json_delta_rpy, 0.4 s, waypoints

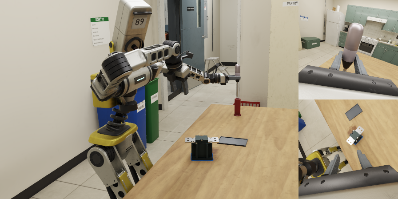R 330 -51 359, 1 43 -90, 95 -30 -14, 54. L 436 768 262, 94 35 0, 35 -94 0, 34. Base. Camera 789 -1313 667, -42 87 -25, 90 42 -6

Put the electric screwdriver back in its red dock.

{"right": {"position": {"x": -0.2, "y": -0.3, "z": 0.0}, "rotation": {"roll": 0.0, "pitch": -0.3, "yaw": 0.0}}, "left": {"position": {"x": 2.6, "y": 4.8, "z": -74.7}, "rotation": {"roll": 0.0, "pitch": 0.1, "yaw": 0.0}, "grip": 0.20}}
